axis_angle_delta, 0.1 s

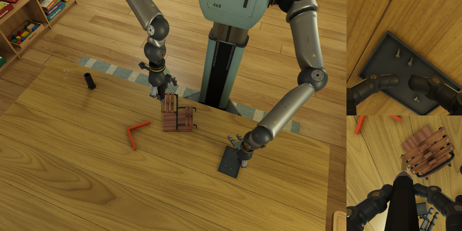R 538 -157 323, 1 6 -100, -98 19 0, 21, tips 0 -22 144, 23 77 145, 0 17 145, -23 78 145. L 561 252 38, -10 -5 -99, 86 50 -11, 9, tips 0 14 129, 23 -103 129, 0 -12 131, -23 -103 129. Base. Camera 1106 123 1143, -50 -20 -85, -37 93 0

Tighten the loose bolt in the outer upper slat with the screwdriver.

right position: 0.0 0.0 0.0; gripper: 0.6; thumb: 0.0 2.0 -0.8; middle: 0.0 -3.0 -1.6; ring: 0.0 0.1 0.0
left gripper: 0.9; thumb: 0.0 0.0 0.0; index: 0.0 0.0 0.0; middle: 0.0 0.0 0.0; ring: 0.0 0.0 0.0
base: 0.0 0.0 0.0
